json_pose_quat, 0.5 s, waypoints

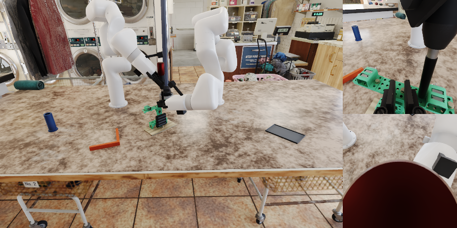R 345 -17 249, 3 67 -74, 100 -4 0, 30. L 383 -4 140, -49 -84 -23, -86 51 0, 12. Camera 1271 55 525, -89 -2 -45, 0 100 -3
{"right": {"position": [0.345, -0.017, 0.249], "rotation": [0.249, -0.672, -0.646, -0.262], "gripper": 0.030}, "left": {"position": [0.383, -0.004, 0.140], "rotation": [0.537, 0.389, -0.682, 0.309], "gripper": 0.012}}

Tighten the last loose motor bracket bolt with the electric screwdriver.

{"right": {"position": [0.344, -0.018, 0.242], "rotation": [0.249, -0.673, -0.647, -0.258], "gripper": 0.000}, "left": {"position": [0.382, -0.003, 0.135], "rotation": [0.534, 0.392, -0.684, 0.306]}}
